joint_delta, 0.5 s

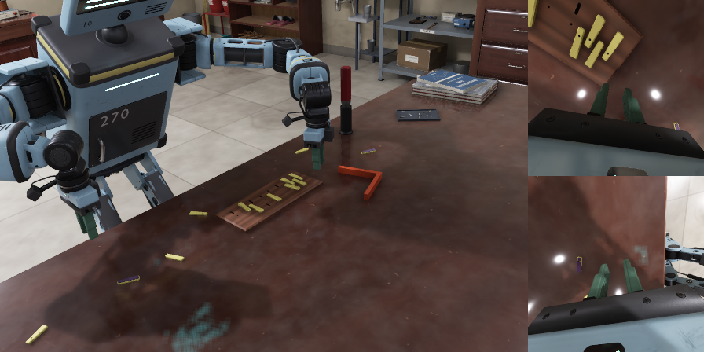R joints 124 67 -98 120 -91 85 -38, 439 -321 102, 0 0 -100, -100 0 0, 26. L joints 113 48 -89 84 -95 84 -118, 579 318 58, 0 0 -100, -43 90 0, 26. Torso joints 359. Base. Camera 1442 -632 731, -67 57 -48, 68 73 -8

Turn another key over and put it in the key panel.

L495572514394516495515500 B500500500
